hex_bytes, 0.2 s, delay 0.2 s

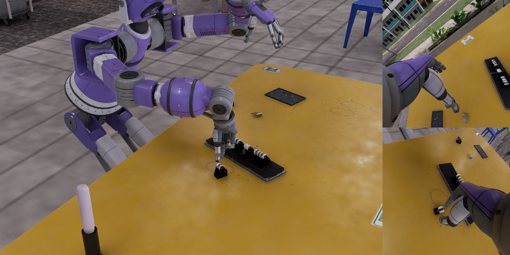R 64 823 1321, -11 96 -26, 30 28 91, 17, tips 15 24 124, 15 70 126, 7 43 74, -10 40 66. L 227 564 1642, 0 100 0, -84 0 54, 96, tips 15 12 123, 21 -106 124, 4 -106 125, -13 -107 122. Base. Camera 905, -2 48 88, 100 3 0

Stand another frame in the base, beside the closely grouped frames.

7DD7F17FA6D682AA85D27800800800800800800800800800800800800800800800800800800000800800800800800800800800800800800800800800800
